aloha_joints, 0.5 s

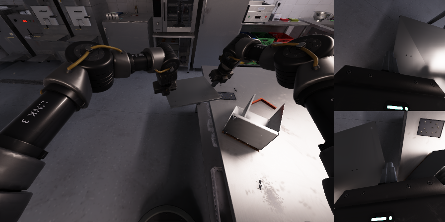R joints 102 16 -129 46 -50 24 -62, 774 -290 1028, 34 7 -94, 23 -97 1, 0. L joints 98 -6 -108 60 -71 -13 -9, 698 14 1027, 49 8 -87, 23 -97 5, 0. Torso joints 788. Base. Camera 131 -2 1484, 68 0 -73, -1 -100 0
[1.719, -0.106, -1.877, 1.047, -1.232, -0.220, -0.158, 0.00, 1.781, 0.280, -2.258, 0.803, -0.869, 0.422, -1.083, 0.00, 0.788, 0.000, 0.000, 0.000]

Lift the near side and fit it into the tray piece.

[1.718, -0.124, -1.871, 1.038, -1.215, -0.221, -0.163, 0.00, 1.774, 0.306, -2.202, 0.809, -0.910, 0.407, -1.123, 0.00, 0.789, 0.000, 0.000, -0.001]
